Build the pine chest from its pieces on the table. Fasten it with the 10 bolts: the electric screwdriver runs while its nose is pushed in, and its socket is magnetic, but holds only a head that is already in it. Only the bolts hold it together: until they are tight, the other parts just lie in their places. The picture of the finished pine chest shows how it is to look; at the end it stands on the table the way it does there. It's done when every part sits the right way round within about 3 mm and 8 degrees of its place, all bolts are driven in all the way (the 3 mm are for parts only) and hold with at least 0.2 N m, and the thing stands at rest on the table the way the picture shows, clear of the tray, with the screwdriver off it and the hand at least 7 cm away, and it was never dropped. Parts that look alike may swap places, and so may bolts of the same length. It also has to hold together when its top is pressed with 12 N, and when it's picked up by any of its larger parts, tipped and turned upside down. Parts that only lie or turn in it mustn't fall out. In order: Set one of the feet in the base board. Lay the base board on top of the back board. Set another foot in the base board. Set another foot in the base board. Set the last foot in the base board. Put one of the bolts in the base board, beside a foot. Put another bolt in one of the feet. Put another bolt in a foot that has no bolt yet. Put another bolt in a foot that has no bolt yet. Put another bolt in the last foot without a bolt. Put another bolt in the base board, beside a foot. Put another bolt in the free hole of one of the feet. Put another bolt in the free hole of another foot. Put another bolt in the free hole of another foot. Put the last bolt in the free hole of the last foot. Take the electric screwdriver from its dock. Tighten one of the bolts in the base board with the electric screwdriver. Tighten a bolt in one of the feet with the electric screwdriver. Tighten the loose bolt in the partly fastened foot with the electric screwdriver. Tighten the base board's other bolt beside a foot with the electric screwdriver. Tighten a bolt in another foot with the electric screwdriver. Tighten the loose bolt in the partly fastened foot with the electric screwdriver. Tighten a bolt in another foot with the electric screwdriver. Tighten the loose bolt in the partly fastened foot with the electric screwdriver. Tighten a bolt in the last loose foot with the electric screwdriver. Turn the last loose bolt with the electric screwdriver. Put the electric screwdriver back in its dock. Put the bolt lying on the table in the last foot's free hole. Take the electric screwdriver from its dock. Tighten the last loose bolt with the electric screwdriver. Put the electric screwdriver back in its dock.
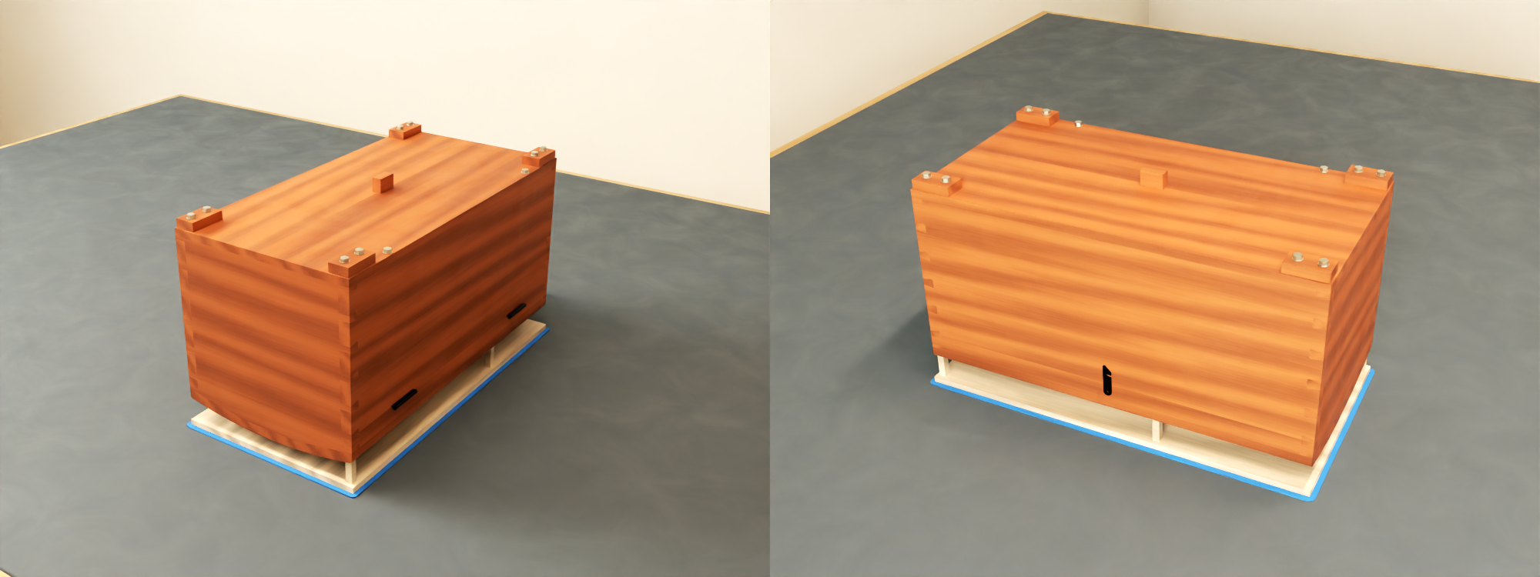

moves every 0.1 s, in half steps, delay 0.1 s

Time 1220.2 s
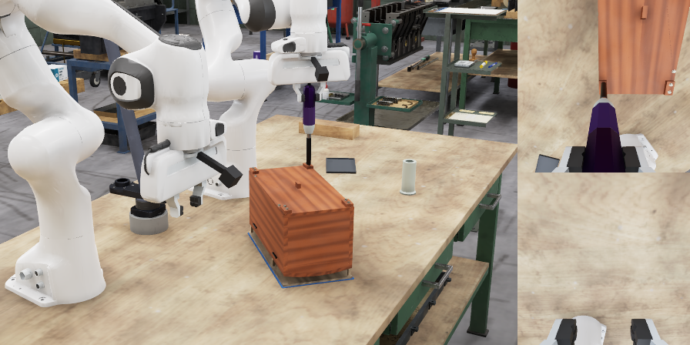C519 R469619550500600500448500414042e376529614 L531605695502600495403501474028e470531800

hold
hold
hold
hold
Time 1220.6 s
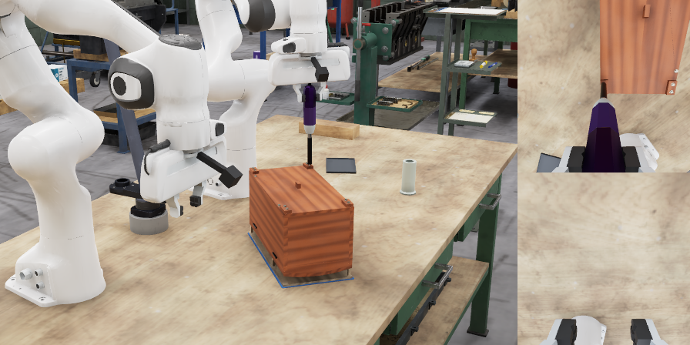C519 R469619550500600500448500414042e376529614 L531605695504600495403502474028e470531801

L499506501
L499504501
hold
L499506501
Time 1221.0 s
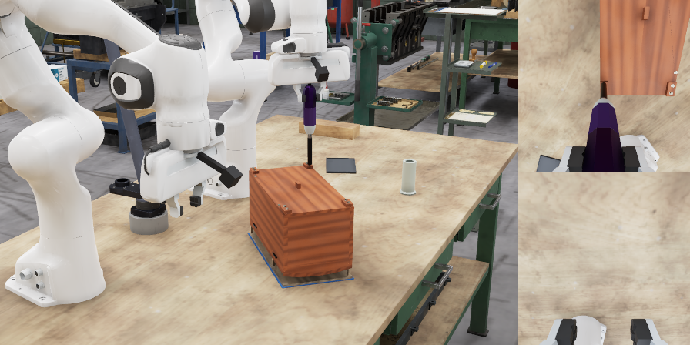C519 R469619550500600500448500414042e376529614 L531605695503600494403501474028e470531801

hold
L499504501
hold
hold
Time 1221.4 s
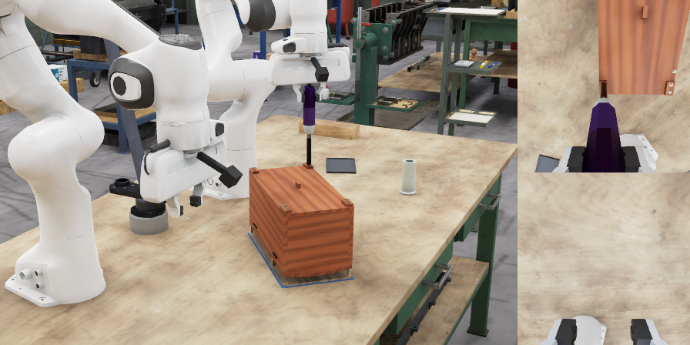C519 R469619550500600500448500414042e376529614 L531605696502600495403500474028e471531800

hold
hold
hold
hold
